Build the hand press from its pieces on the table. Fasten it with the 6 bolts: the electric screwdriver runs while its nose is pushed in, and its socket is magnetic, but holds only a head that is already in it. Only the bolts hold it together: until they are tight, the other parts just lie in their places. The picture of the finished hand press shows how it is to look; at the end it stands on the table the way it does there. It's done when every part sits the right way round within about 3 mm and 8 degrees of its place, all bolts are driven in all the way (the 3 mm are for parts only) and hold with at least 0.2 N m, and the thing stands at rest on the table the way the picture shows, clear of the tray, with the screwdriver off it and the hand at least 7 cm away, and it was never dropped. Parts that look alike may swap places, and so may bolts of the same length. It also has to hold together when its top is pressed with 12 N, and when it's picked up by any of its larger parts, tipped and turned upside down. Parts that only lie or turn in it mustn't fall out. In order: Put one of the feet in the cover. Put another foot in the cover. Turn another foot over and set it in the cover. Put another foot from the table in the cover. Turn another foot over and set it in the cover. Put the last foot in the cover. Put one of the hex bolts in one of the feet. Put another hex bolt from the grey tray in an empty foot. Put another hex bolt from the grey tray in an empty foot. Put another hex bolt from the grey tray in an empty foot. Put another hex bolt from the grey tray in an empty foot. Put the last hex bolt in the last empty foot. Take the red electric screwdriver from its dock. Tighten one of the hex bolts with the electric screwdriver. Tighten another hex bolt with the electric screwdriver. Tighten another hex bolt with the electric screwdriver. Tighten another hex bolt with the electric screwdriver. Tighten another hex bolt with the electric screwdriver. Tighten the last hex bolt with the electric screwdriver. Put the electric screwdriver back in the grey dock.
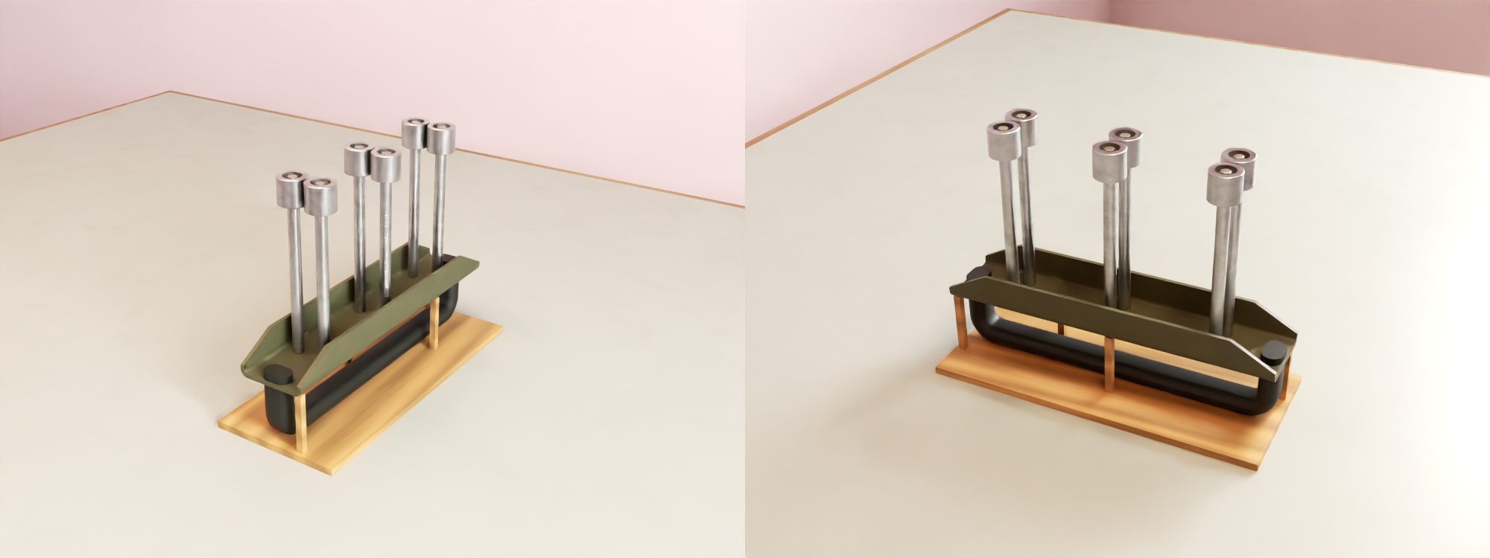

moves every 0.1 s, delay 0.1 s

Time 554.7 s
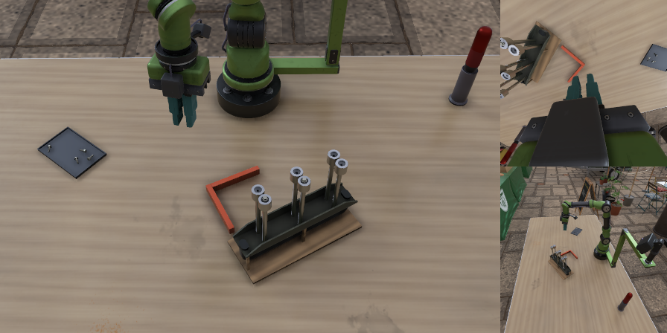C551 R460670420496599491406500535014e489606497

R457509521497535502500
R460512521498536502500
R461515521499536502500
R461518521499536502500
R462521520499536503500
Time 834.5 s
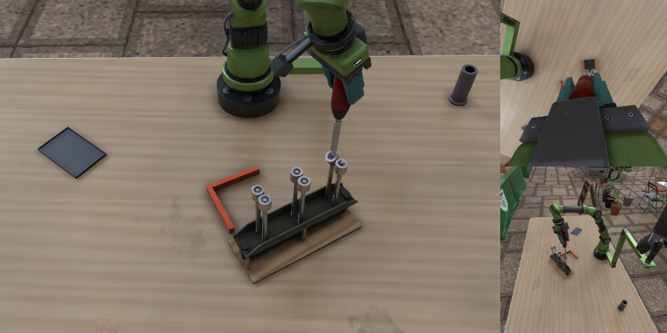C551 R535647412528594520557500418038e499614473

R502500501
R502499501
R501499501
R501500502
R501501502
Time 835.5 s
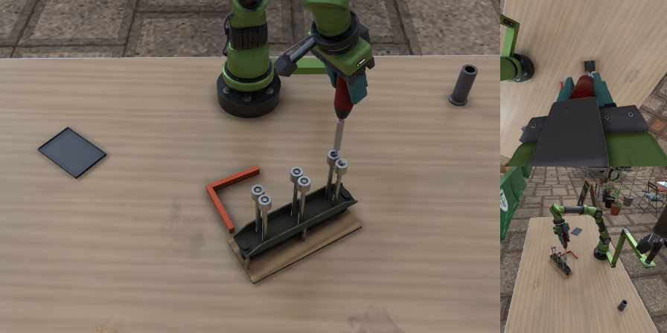C551 R537647413528594520557500418038e499614474

hold
hold
hold
hold
hold
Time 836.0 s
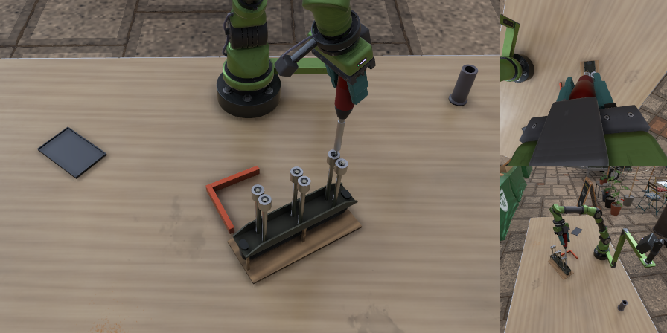C551 R537647413528594520557500418038e499614474

hold
hold
hold
hold
hold
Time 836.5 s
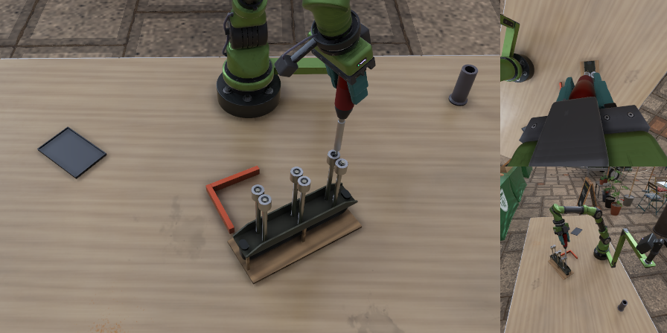C551 R537647413528594520557500418038e499614474

hold
hold
hold
hold
hold
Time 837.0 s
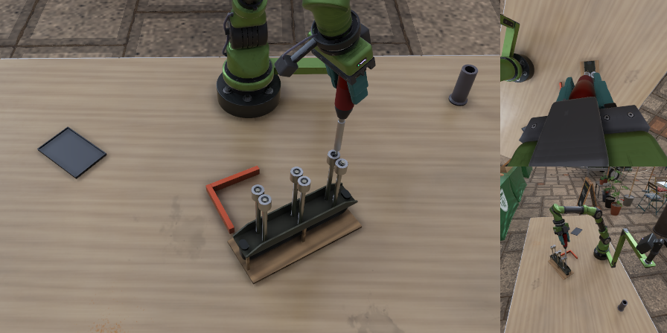C551 R537647413528594520557500418038e499614474

hold
hold
hold
hold
hold
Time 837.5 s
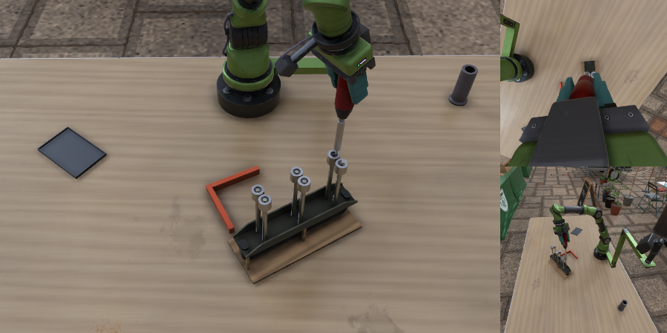C551 R537647413528594520557500418038e499614474

hold
hold
hold
hold
hold
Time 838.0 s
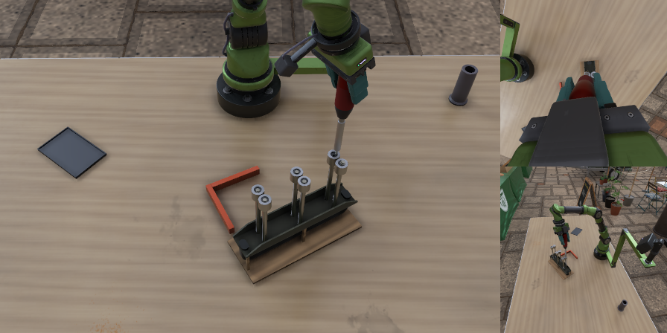C551 R537647413528594520557500418038e499614474

hold
hold
hold
hold
hold
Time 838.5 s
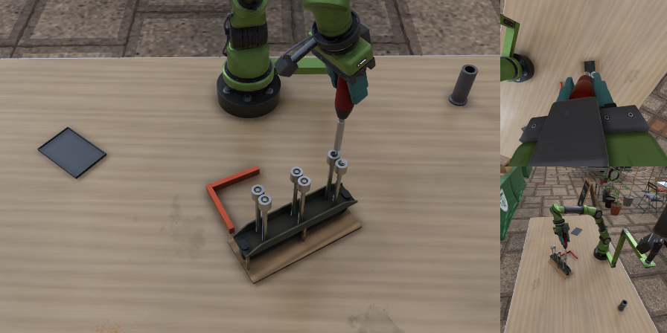C551 R537647413528594520557500418038e499614474

hold
hold
hold
hold
hold
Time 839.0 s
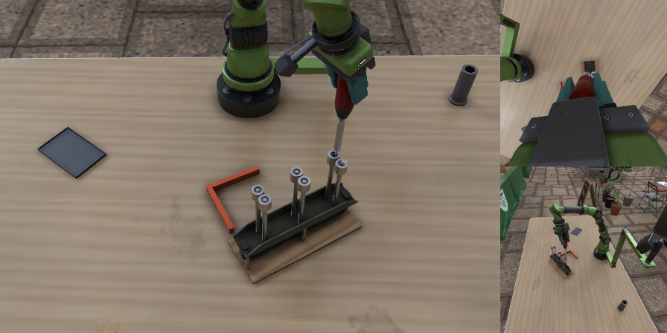C551 R537647413528594520557500418038e499614474

hold
hold
hold
hold
hold
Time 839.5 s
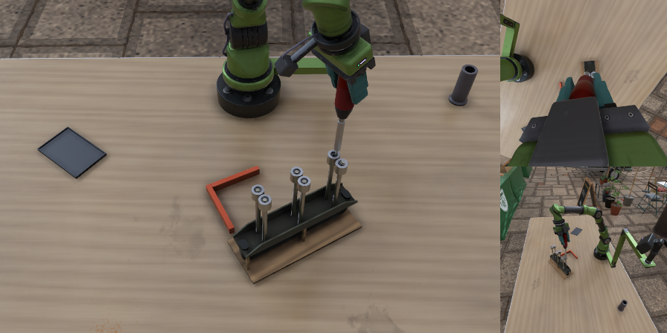C551 R537647413528594520557500418038e499614474

hold
hold
hold
hold
hold
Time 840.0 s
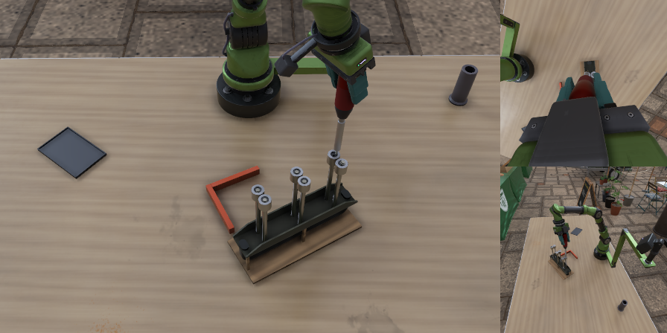C551 R537647413528594520557500418038e499614474

hold
hold
hold
hold
hold
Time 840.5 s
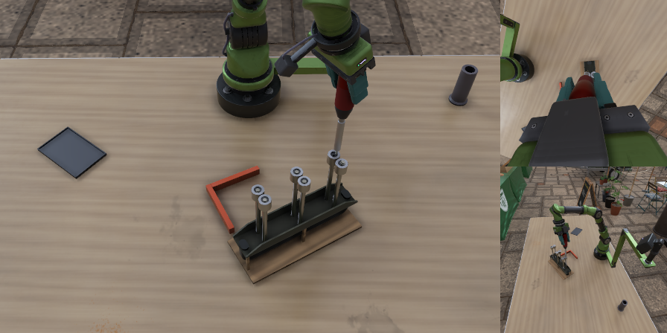C551 R537647413528594520557500418038e499614474

hold
R499499500
R498500499
hold
R498500498
hold
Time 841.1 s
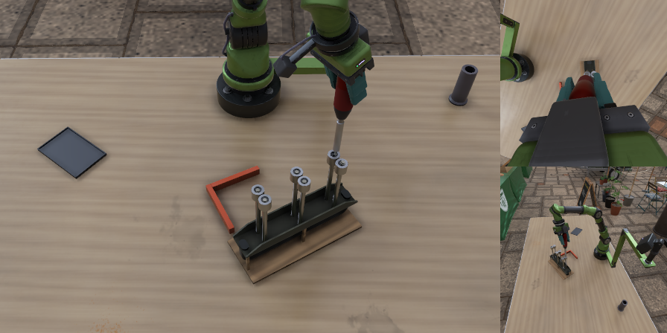C551 R536648413528594520557500418038e499614474

R498500499
R499501500
R500501501
R501501502
R500501502
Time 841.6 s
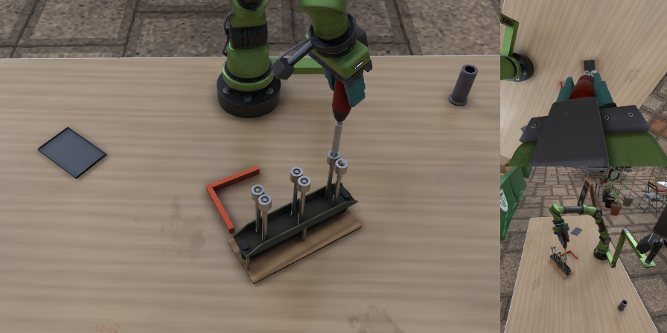C551 R536648413528594519557500418038e499613474

R499500500
hold
R499500498
R500500499
hold
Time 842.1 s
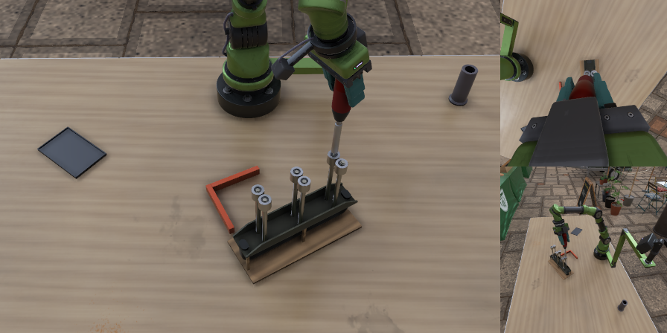C551 R536649413528594520557500418038e499614474

R500500501
R500501501
hold
hold
hold
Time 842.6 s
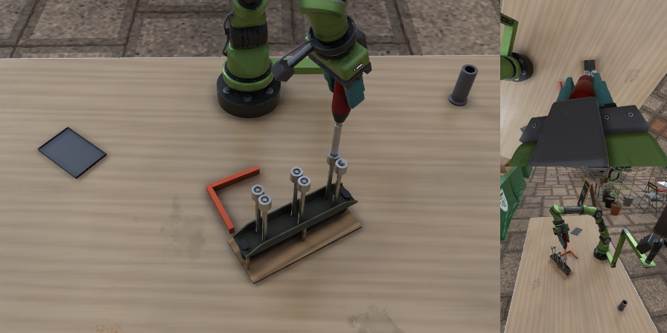C551 R536649413528594519557500418038e499613474

hold
hold
hold
hold
hold
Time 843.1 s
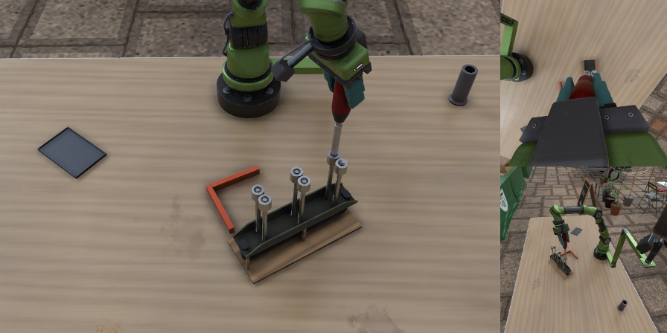C551 R536649413528594519557500418038e499613474

hold
hold
hold
hold
hold
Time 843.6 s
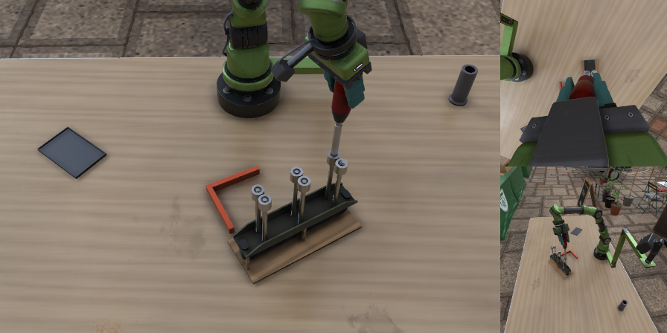C551 R536649413528594519557500418038e499613474

hold
hold
hold
hold
hold
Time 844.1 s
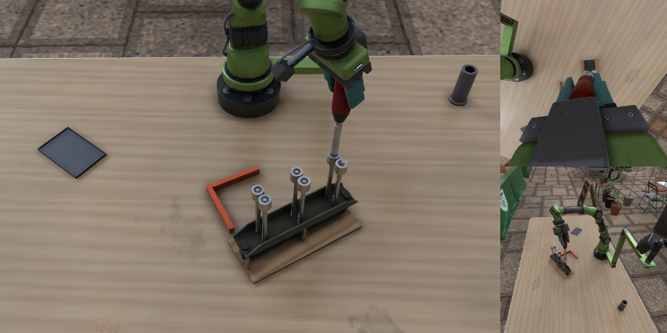C551 R536649413528594519557500418038e499613474

hold
hold
hold
hold
hold
hold
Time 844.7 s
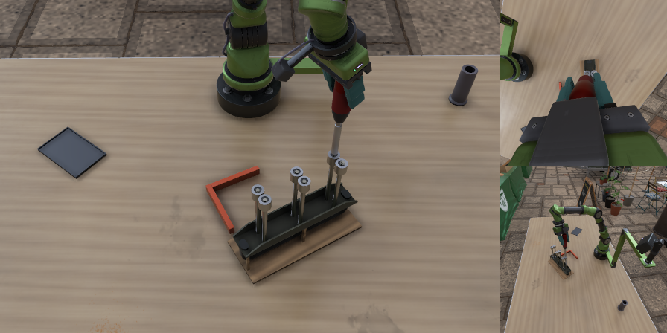C551 R536649413528594519557500418038e499613474

hold
hold
hold
hold
hold
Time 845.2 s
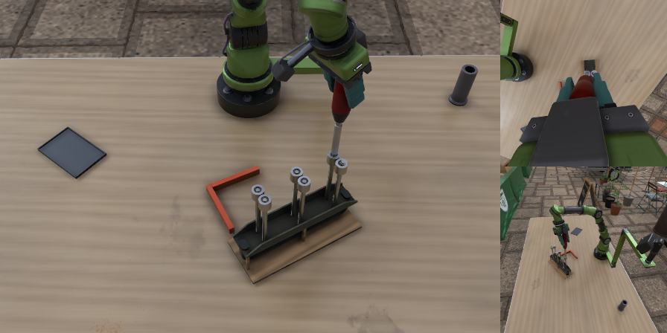C551 R536649413528594519557500418038e499613474

hold
hold
hold
hold
hold
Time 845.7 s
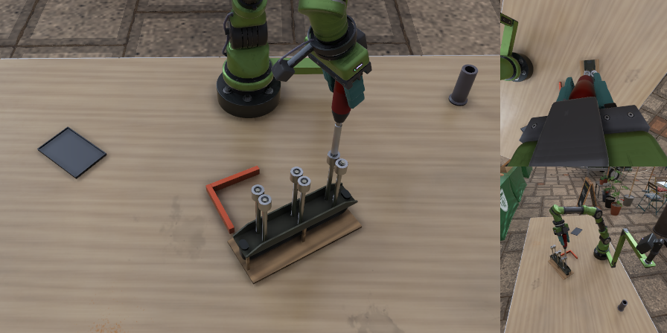C551 R536649413528594519557500418038e499613474

hold
hold
hold
hold
hold
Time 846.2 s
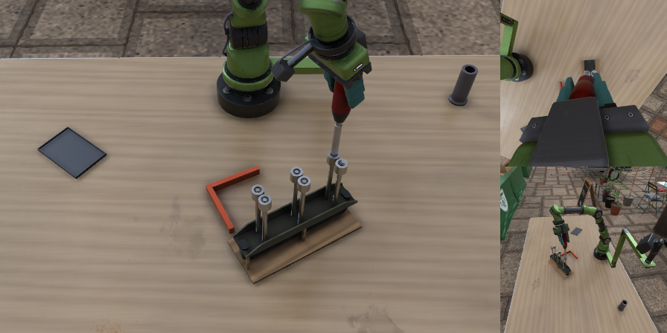C551 R536649413528594519557500418038e499613474

hold
hold
hold
hold
hold
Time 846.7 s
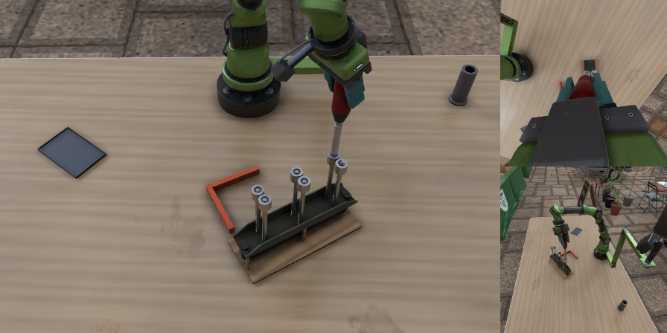C551 R536649413528594519557500418038e499613474

hold
hold
R500500500
R500501500
R500501500
R501501500
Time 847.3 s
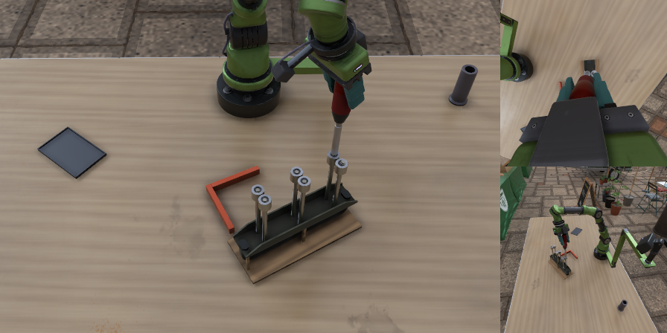C551 R536650413528594519557500418038e499613474

R501502500
hold
R501501501
hold
hold
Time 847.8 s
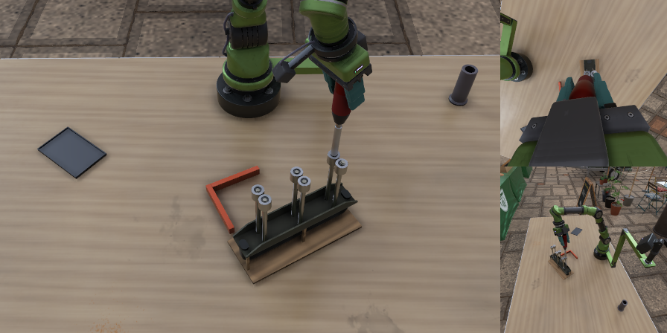C551 R536650413527594519557500418038e499613475

R500501500
hold
hold
hold
R501503500
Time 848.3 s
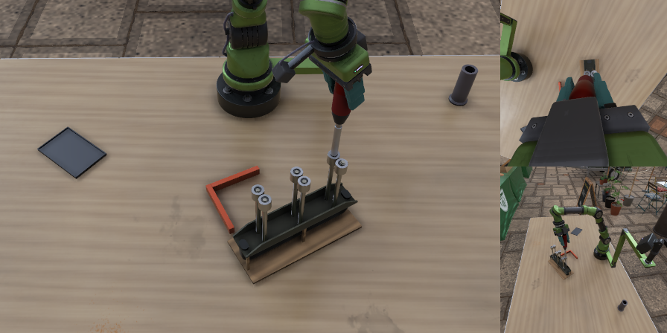C551 R536650413527594519557500418038e499613475

R500503500
R500503500
R500503500
R500503500
R500503500
